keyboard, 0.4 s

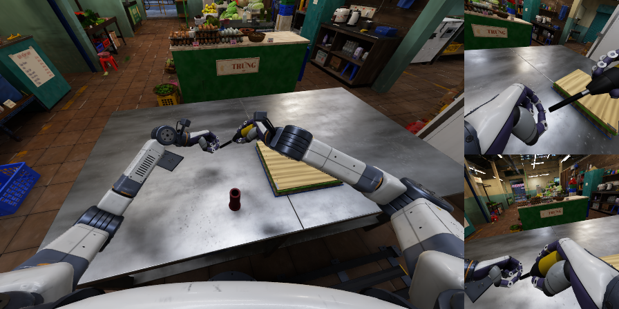R 31 372 427, -67 69 26, 24 -14 96, 27, tips 15 24 124, 24 65 125, 5 66 125, -10 43 56, -22 42 51. L -59 478 460, 72 65 -25, -28 -6 -96, 0, tips 18 -41 106, 19 -53 107, 7 -44 65, -10 -42 58, -22 -41 53. Base. Head 0 48. Camera 596, 0 74 67, 100 0 0

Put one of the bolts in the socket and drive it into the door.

R> x15 L> d3 r4 s2 k2 q3 j2
